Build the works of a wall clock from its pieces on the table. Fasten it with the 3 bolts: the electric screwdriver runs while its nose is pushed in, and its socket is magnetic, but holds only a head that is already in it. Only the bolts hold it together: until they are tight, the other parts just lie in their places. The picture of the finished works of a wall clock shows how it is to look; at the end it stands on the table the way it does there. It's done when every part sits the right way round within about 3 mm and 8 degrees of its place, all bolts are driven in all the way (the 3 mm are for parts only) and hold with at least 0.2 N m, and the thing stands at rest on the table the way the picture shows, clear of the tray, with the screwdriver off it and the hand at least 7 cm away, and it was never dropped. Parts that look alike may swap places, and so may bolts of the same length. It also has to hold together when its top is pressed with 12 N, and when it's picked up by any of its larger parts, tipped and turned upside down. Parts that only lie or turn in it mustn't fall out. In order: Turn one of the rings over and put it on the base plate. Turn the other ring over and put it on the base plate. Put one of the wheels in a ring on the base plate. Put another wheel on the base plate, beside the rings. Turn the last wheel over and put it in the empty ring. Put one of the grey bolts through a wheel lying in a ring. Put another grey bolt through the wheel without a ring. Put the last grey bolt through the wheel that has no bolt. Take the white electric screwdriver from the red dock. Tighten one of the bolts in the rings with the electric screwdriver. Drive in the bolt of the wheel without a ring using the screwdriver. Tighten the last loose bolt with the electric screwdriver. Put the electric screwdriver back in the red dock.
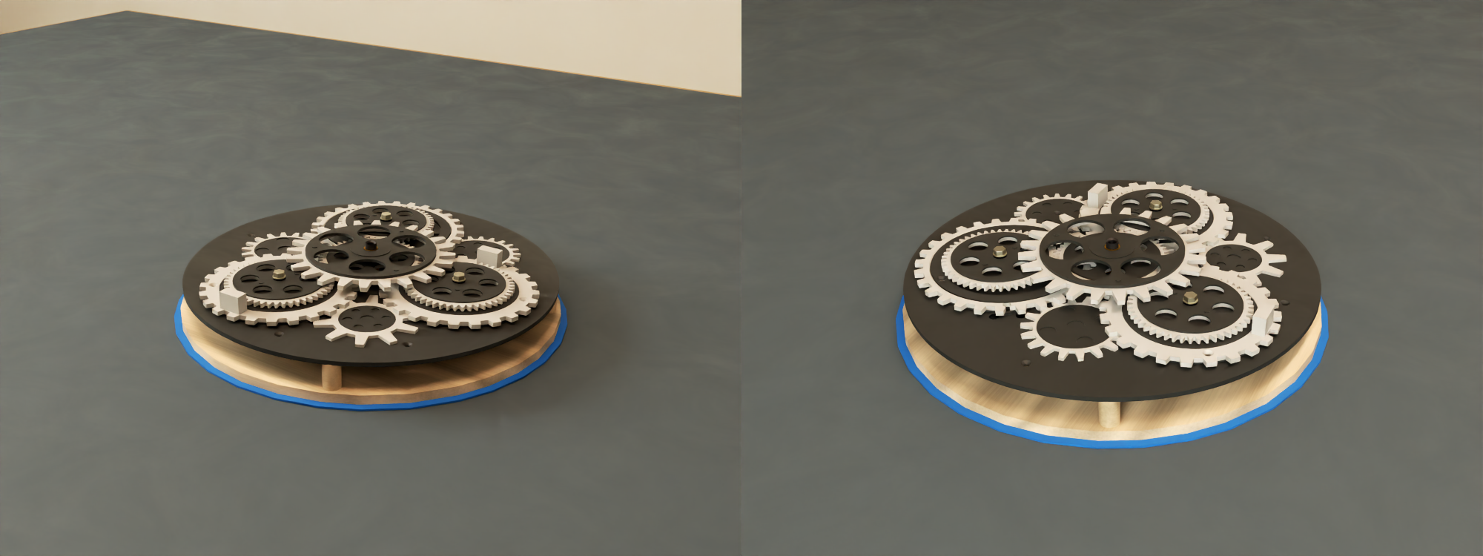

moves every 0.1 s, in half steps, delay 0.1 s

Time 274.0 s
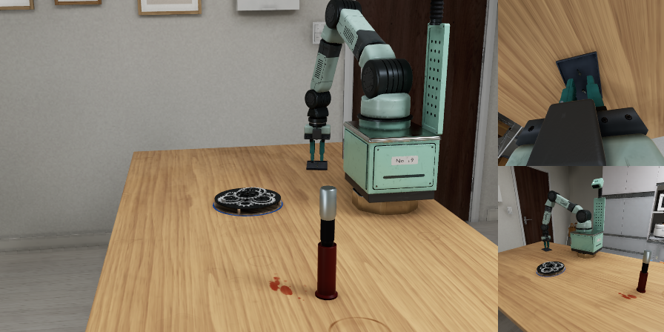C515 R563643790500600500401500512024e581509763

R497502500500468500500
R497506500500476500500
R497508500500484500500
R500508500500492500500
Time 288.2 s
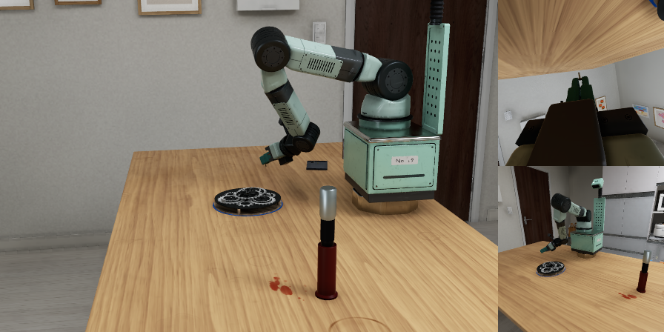C515 R510628734443546568423500436006e515532661

R479502415522484523500e523566414
R485504412517482517500
R490506408510482512500
R491506404505480506500e534512439
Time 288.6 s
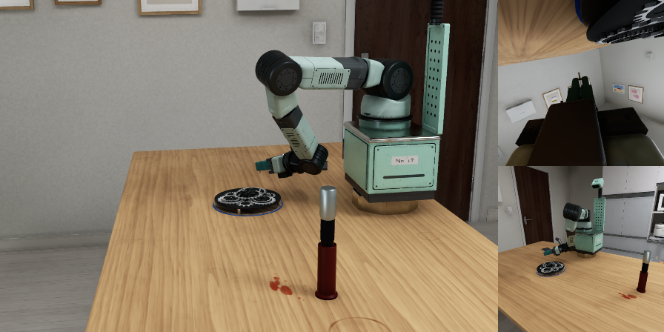C515 R506628715429524566432500426006e521545642

R493504403501480502500
R497504405500480500500
R501508409500482500500e534496457
R502512416500484500500
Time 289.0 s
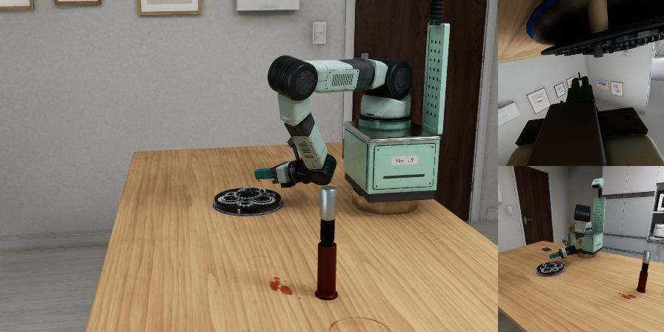C515 R505629694419521555444500417006e529546629

R504514425500486500500
R505518445500488500500
R504520468500492500500
R503516485
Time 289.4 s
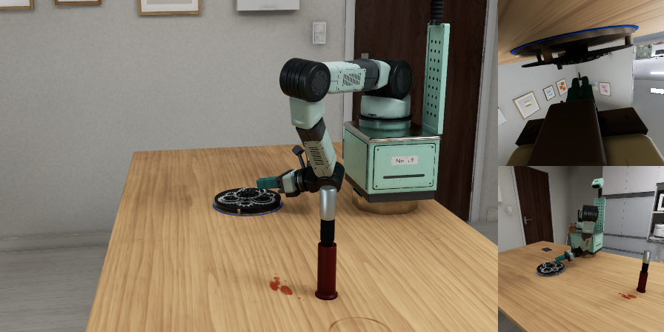C515 R506632678414521546453500412006e536547621

R502512493
R500508497
hold
hold
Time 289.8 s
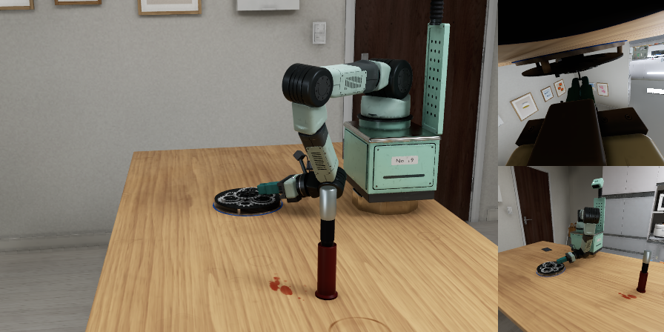C515 R506635676413521545455500411006e537550620

hold
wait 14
R500502503
R500504503
R501504502
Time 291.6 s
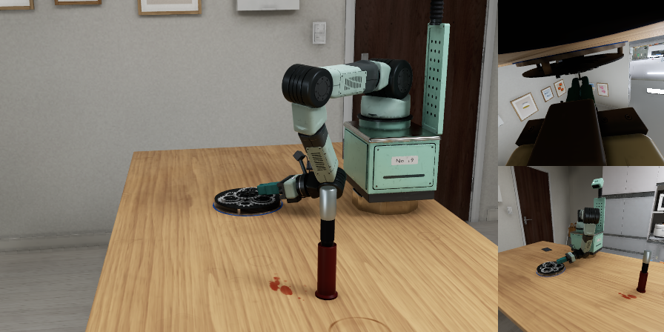C515 R506635676413521545454500411006e537550620

R500504500
R500504500
R502504499
R502504499
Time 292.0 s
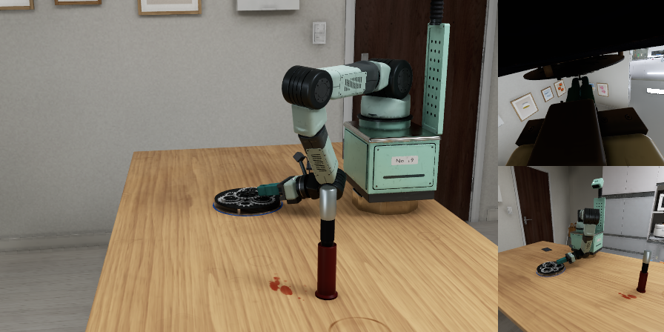C515 R507636676413521545454500411006e536551620

R502504499
R502504499
R500506500
Re494504505
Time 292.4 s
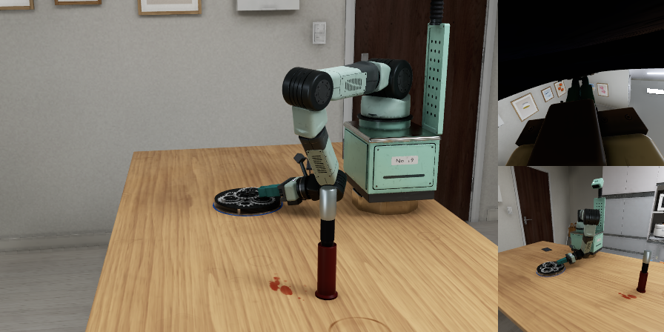C515 R507637676413521545455500411006e537552620

R500504500
R500504500
hold
hold
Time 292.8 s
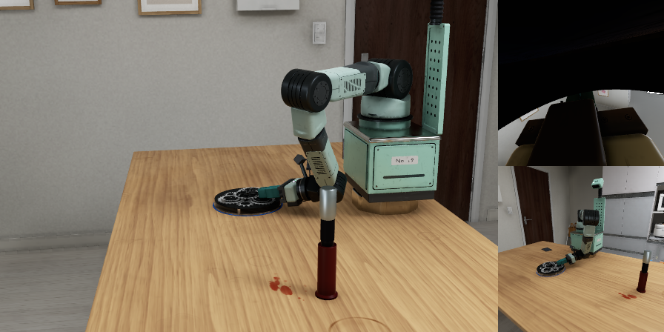C515 R507638676413520545454500411006e536553620

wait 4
R500502500500500500515
R500502500500500500507
hold
hold
hold
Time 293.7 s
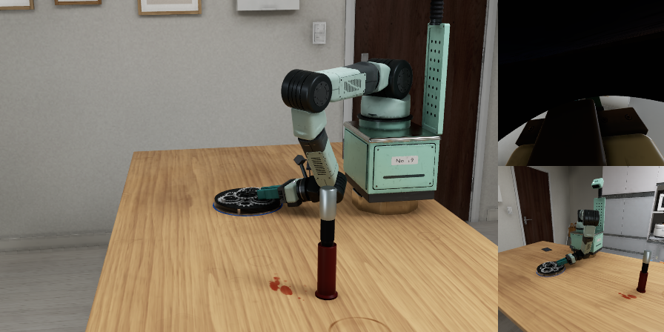C515 R507638676413520545454500411013e536553620

hold
R501498502
R501494502
R502490499
R503488497
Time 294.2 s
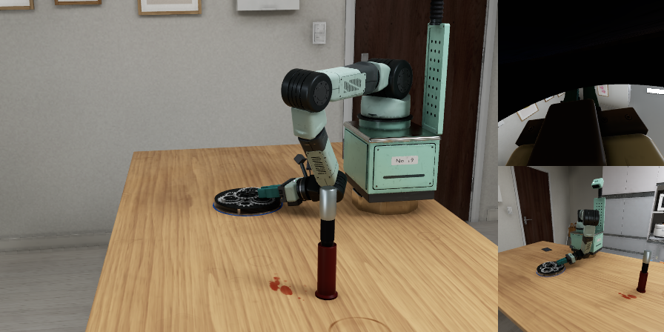C515 R507637676413521545454500411013e536553620

R503488497500500500511
R502490499
R500492500
hold
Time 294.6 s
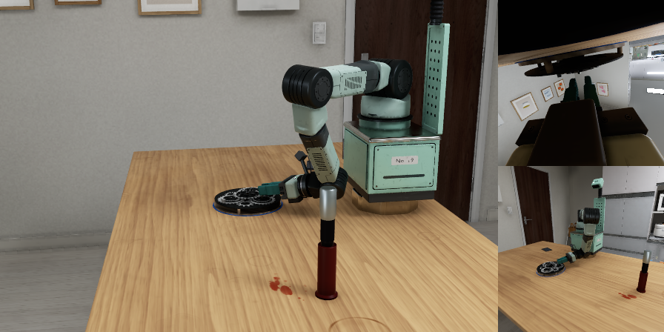C515 R508635676413521545454500411023e537550620

hold
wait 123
R501496502497502500500
R500490506493504501500
R497488515484510500500
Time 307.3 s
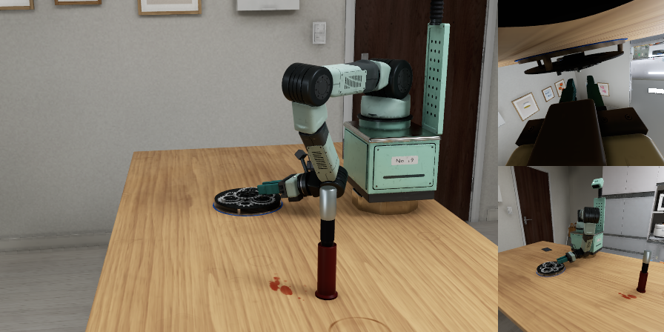C515 R508634676413521545454499411024e536549620

R494486526476516500500
R493486538466522500500
R492490546462528501500e458438568
R492492549459530501500
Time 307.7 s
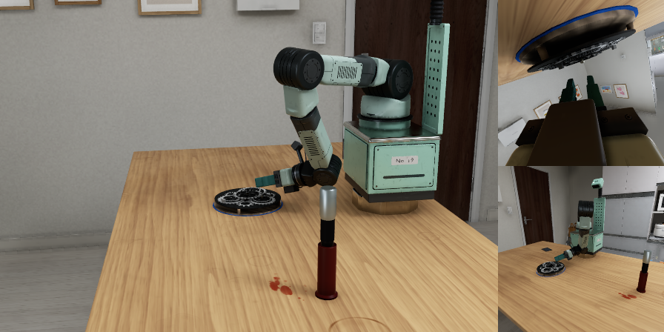C515 R506631683420531551442481421024e532540627

R492492552456532504500
R495496552459534504500
R496498554460534506500
R499496554461534507500e481450591
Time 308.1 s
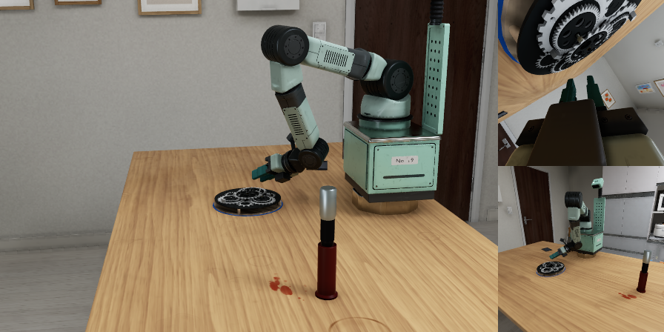C515 R505630694433547557426457448024e524526644

R500496552461534507500
R502496554463536509500
R503498553463536509500
R505498554464536510500
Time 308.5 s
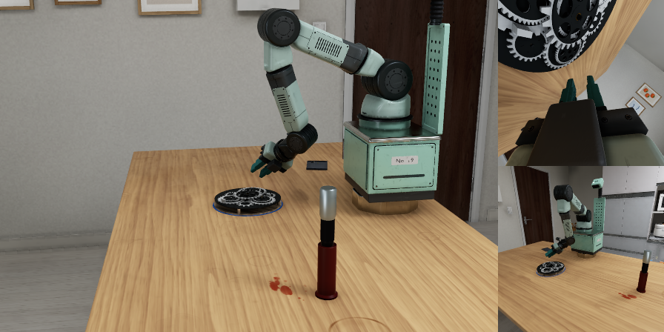C515 R505629706445560558420442483024e521515664

R507498557465538509500e510460597
R507500554467536508500
R507500557467538510500
R509500556468540512500
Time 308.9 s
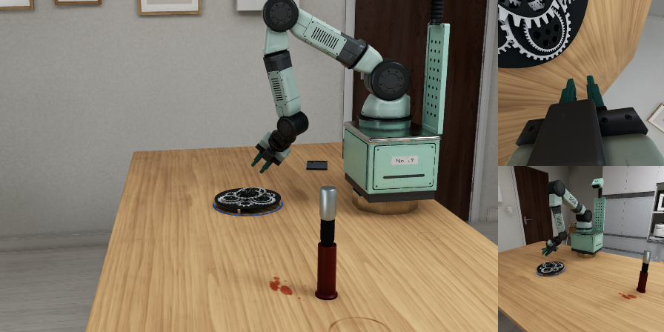C515 R506629718457572555425438523024e523506684

R512498553469540511500
R515500554471538509500
R519502555471540512500
R520502554472540511500e538484581
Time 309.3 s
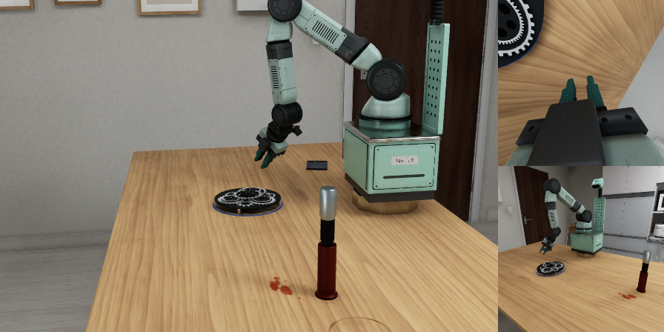C515 R509629731466581549443441557024e529500702

R521502558472542511500
R523502557474542509500
R526504554474540509500
R526504557474542509500
